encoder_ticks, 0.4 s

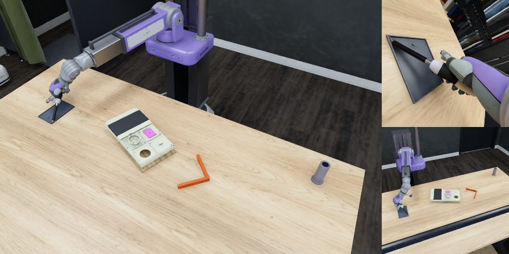R joints 11 87 148 -36 -74 54, 692 -227 28, -20 -8 -98, 45 -90 -2, 0, tips 65 95 79, 21 43 86, 5 35 81, -11 33 77, -27 39 73. Torso joints 520. Base. Camera 1409 915 1021, -62 -34 -71, -49 87 1
2172,3040,148,1636,1203,2668,0,65,95,79,21,43,86,5,35,81,-11,33,77,-27,39,73,520,0,0,2048

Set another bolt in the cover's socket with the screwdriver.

2161,3031,147,1633,1194,2738,0,64,96,80,21,42,81,5,35,76,-11,33,73,-27,39,72,520,0,0,2048
